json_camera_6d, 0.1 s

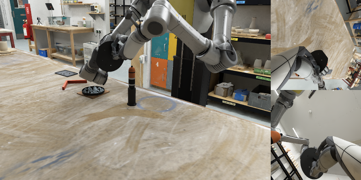R -114 -131 950, 46 30 -83, 22 -95 -22, 13, tips 16 30 122, 18 72 123, 7 47 80, -11 44 71. L -83 -180 880, -55 -29 78, 26 -95 -17, 4, tips 17 -37 122, 19 -66 124, 7 -47 72, -11 -45 64. Base. Camera 457, 1 -94 -35
{"right": {"position": [-0.114, -0.131, 0.950], "rotation": [0.859, 0.083, 0.505, 0.221, -0.950, -0.220], "gripper": 0.013, "thumb": [0.016, 0.030, 0.122], "index": [0.018, 0.072, 0.123], "middle": [0.007, 0.047, 0.080], "ring": [-0.011, 0.044, 0.071]}, "left": {"position": [-0.083, -0.180, 0.880], "rotation": [-0.794, -0.110, -0.598, 0.260, -0.951, -0.170], "gripper": 0.004, "thumb": [0.017, -0.037, 0.122], "index": [0.019, -0.066, 0.124], "middle": [0.007, -0.047, 0.072], "ring": [-0.011, -0.045, 0.064]}, "base": [0.000, 0.000, 0.000]}

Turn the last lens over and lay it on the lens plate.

{"right": {"position": [-0.113, -0.136, 0.939], "rotation": [0.862, 0.094, 0.498, 0.226, -0.951, -0.211], "gripper": 0.013, "thumb": [0.016, 0.030, 0.122], "index": [0.018, 0.072, 0.123], "middle": [0.007, 0.047, 0.080], "ring": [-0.011, 0.044, 0.071]}, "left": {"position": [-0.083, -0.180, 0.880], "rotation": [-0.794, -0.110, -0.598, 0.260, -0.951, -0.170], "gripper": 0.000, "thumb": [0.015, -0.041, 0.121], "index": [0.019, -0.062, 0.121], "middle": [0.007, -0.047, 0.072], "ring": [-0.011, -0.045, 0.064]}, "base": [0.000, 0.000, 0.000]}
